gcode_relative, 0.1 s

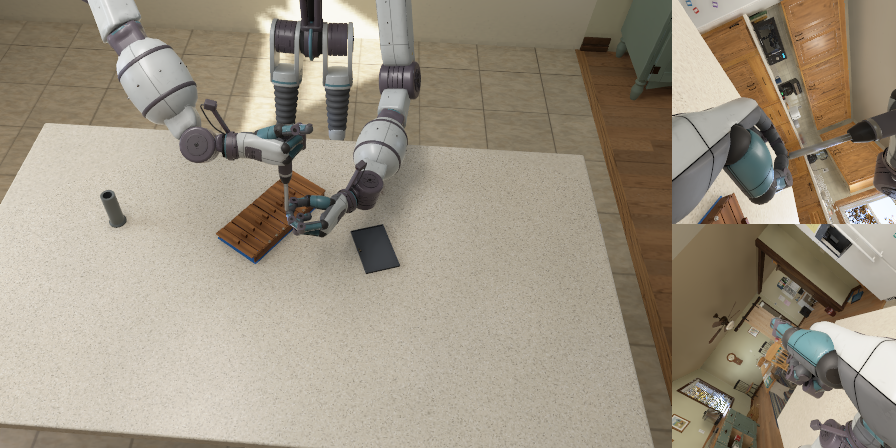R 656 76 405, -66 75 -3, 75 66 1, 0, tips 85 117 98, 32 44 79, 7 42 72. L 725 15 181, 14 -97 20, -99 -13 6, 0, tips 24 -49 133, 28 -64 135, 9 -54 86. Base. Camera 1721 210 1376, -63 -4 -77, -8 100 1

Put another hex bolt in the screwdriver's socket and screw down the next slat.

G4 P0
